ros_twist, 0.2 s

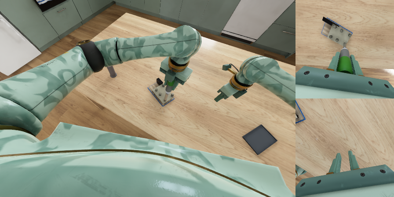R 440 -300 123, 0 0 -100, 66 -75 0, 23. L 418 -37 195, -1 1 -100, -48 -88 0, 32. Base. Camera 125 12 601, 45 9 -89, 19 -98 0

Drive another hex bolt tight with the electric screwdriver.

right_twist: {linear: {x: 0.000, y: 0.000, z: 0.000}, angular: {x: 0.00, y: 0.00, z: 0.00}}
right_gripper: {position: 0.023}
left_twist: {linear: {x: -0.002, y: -0.001, z: -0.003}, angular: {x: 0.00, y: 0.00, z: 0.00}}
left_gripper: {position: 0.000}
cmd_vel: {linear: {x: 0.000, y: 0.000}, angular: {z: 0.00}}
